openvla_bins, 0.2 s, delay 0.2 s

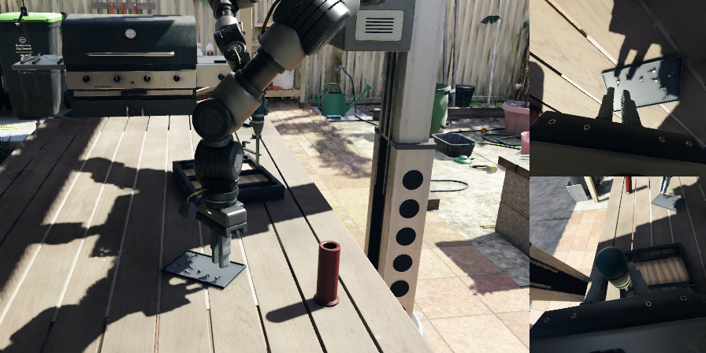R -19 -188 1469, 31 84 -44, -91 13 -39, 36. L -87 163 1010, -2 94 34, -62 -28 73, 14. Base. Camera 543, 2 -94 -34

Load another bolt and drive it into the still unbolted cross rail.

129 133 129 128 128 128 1 128 132 130 128 123 126 32 128 128 128
